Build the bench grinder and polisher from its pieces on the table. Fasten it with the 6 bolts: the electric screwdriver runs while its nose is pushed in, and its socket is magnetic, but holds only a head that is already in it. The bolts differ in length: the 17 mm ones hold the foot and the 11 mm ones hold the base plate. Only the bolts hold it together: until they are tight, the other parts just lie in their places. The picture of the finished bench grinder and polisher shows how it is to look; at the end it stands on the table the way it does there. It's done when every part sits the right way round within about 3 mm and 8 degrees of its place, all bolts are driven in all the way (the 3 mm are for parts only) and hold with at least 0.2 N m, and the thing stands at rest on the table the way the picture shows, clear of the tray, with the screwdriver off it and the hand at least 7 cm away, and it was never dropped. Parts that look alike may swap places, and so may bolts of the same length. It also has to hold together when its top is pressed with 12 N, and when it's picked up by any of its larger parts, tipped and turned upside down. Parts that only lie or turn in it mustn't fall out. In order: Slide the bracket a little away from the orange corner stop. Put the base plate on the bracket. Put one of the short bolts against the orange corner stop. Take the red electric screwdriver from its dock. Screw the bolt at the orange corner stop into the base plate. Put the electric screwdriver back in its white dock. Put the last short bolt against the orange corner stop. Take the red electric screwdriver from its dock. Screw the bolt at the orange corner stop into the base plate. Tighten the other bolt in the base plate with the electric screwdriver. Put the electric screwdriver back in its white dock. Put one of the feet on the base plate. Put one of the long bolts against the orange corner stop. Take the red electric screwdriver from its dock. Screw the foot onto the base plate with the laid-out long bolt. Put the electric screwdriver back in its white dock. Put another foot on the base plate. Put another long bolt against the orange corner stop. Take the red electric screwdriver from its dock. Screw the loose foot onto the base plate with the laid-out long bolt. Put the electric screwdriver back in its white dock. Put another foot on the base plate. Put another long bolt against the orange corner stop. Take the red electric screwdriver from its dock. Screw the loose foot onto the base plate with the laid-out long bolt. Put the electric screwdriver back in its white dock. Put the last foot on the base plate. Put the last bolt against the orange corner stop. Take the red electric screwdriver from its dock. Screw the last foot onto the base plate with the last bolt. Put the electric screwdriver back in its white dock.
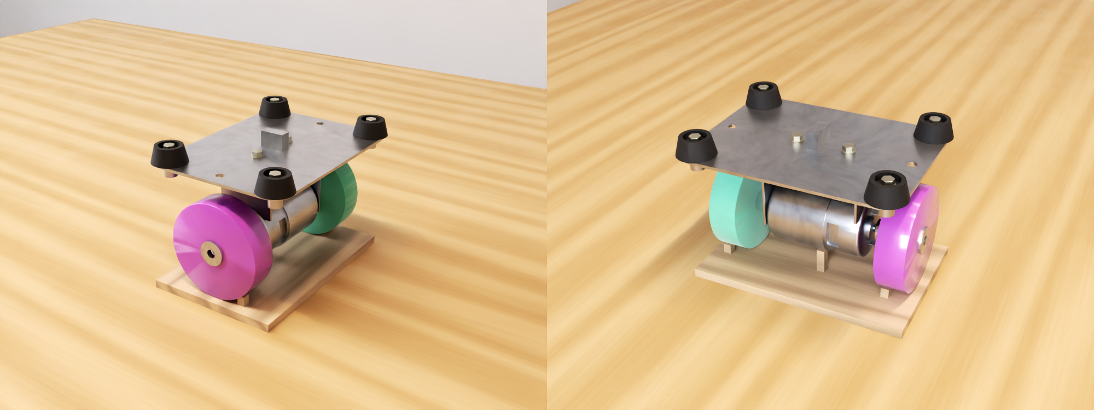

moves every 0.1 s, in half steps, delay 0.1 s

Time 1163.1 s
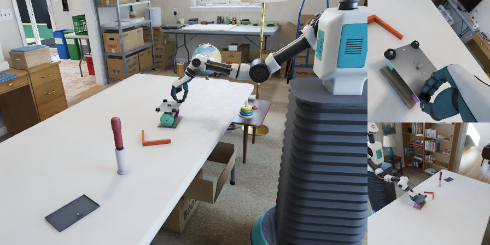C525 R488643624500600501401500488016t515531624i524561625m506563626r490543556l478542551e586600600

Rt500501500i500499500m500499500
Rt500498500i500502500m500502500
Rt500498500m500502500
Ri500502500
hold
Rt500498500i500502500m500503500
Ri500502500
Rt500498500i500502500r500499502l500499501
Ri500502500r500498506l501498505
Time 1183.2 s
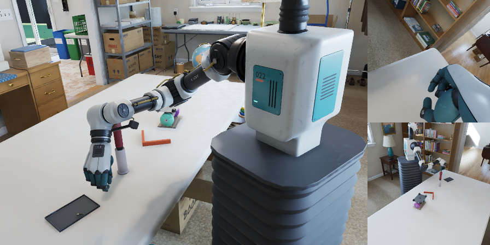C525 R437641434500600498502498400004t518533606i518561607m506543574r490540566l479539559e489594516

hold
hold
hold
hold
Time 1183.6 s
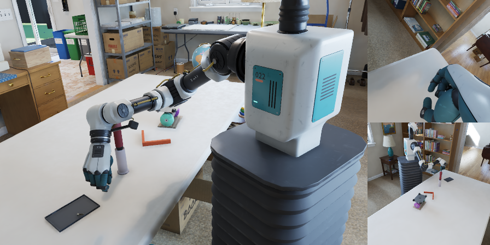C525 R437641434500600498502498400004t518533606i518561607m506543574r490540566l479539559e489594516

R500498498
R492500500
R479502504500502502500
R462508509501504504500
R444514513501506506500
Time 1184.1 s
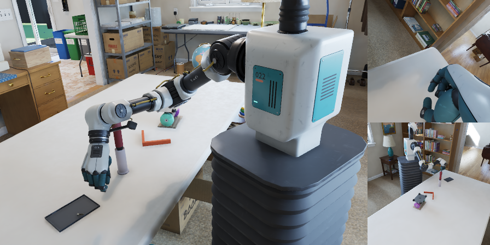C525 R434641435499600498501498400004t518533606i518561607m506543574r490540566l479539559e489596514

R429524516501506506500
R416532520503504505500
R417540516
R429542506500500500500
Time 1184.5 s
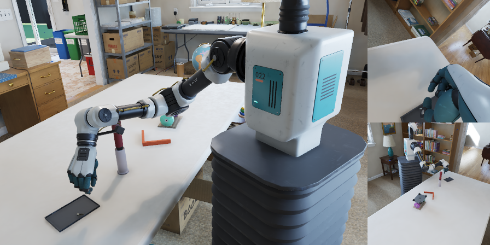C525 R418648439496600499498499400004t518533606i518561607m506543574r490540566l479539559e485603502

R448540496498498498500
R466534489499496496500
R482524486501496496500
R494514489500496498500
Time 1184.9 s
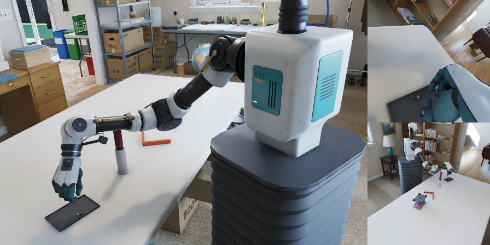C525 R407656438499600498500498400004t518533606i518561607m506543574r490540566l479539559e480607488

R499504494
hold
R502496500
hold
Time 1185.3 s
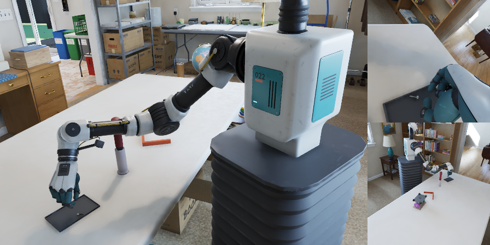C525 R407658437500600498501498400004t518533606i518561607m506543574r490540566l479539559e479607486

R502496498
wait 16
R504500499500498500500
R506506499500496500500
R509516498500492500500
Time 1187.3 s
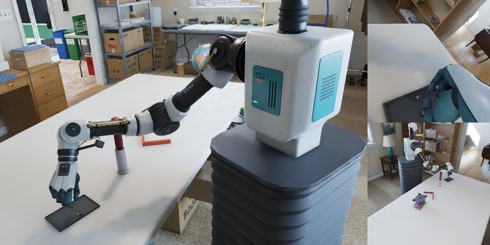C525 R407658437500600498502498400004t518533606i518561607m506543574r490540566l479539559e479607485

R511528498500488500500
R513536498500488500500
R513534498500490502500
R511526498500492502500
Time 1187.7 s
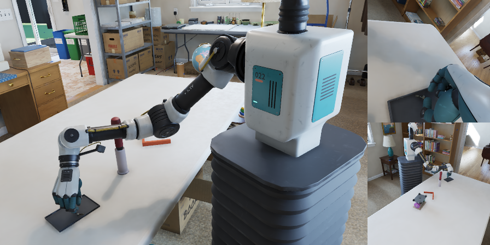C525 R409665437500600498510498401004t518533606i518561607m506543574r490540566l479539559e479609482

R506514499
R502504498
hold
hold
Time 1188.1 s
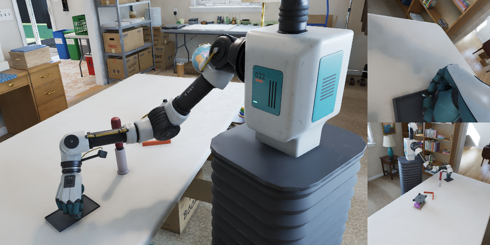C525 R409669436499600498513498401004t518533606i518561607m506543574r490540566l479539559e479609480

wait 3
R502498500
R502500500
R502502498
R504504499
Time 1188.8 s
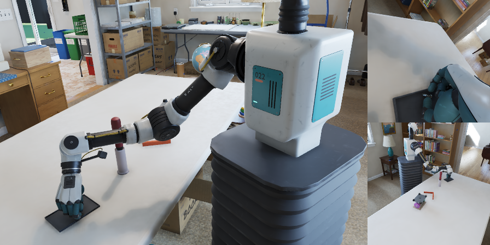C525 R409669436499600498512498401004t518533606i518561607m506543574r490540566l479539559e479609480

R504504499
R504504501
R502496500i500500501
hold
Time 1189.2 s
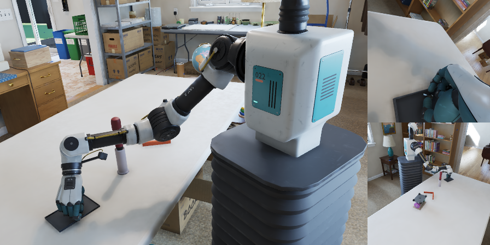C525 R409670436499600498513498401004t518533606i518560607m506543574r490540566l479539559e479610480

hold
Ri499500501
Ri499501501
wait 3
R502502500
R504506499t500505500i501495501
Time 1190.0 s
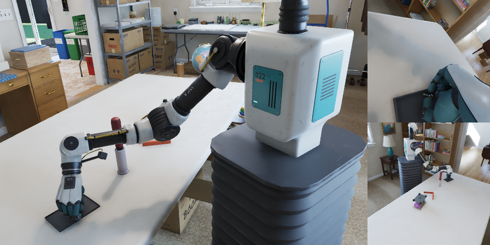C525 R409670436499600498513498401004t518533606i518560607m506543574r490540566l479539559e479610480

hold
Ri500496501
Ri500496501
Rt500501500i500496501
